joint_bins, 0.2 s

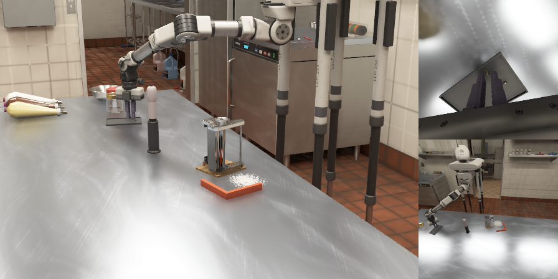R joints 0 96 123 73 72 61 -120, 762 -307 21, 0 -1 -100, -81 58 0, 11. Torso joints 668. Base. Camera 1280 1997 648, -34 -89 -30, -93 36 -1

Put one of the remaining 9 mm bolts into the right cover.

130 127 129 127 129 128 125 26 128 128 128 128
